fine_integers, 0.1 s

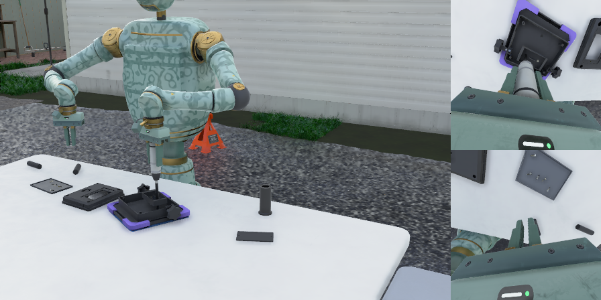R 351 -242 161, 0 0 -100, 50 -87 0, 11. L 455 264 193, 1 0 -100, -26 -97 0, 34. Base. Camera 1780 1327 742, -82 -49 -29, -51 86 -1
35117,-24174,16120,-30338,-8103,35,1063,45470,26404,19327,-31124,4045,-155,3393,0,0,0

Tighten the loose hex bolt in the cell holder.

35168,-24164,16119,-30341,-8100,41,1063,45371,26421,18996,-31156,4055,-183,0,2,-15,-1
